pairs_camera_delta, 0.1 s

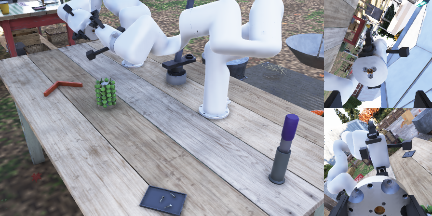R -287 -322 1212, 62 47 -63, -63 77 -4, 72. L -233 -281 1120, -58 -41 70, -39 -62 -68, 89. Camera 644, 0 -86 -51

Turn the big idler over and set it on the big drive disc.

R: position x=+12 y=+11 z=-36 rotation rx=-2.6 ry=+3.4 rz=-2.0 grip=-14 | L: position x=+0 y=+0 z=+0 rotation rx=+0.0 ry=+0.0 rz=+0.0
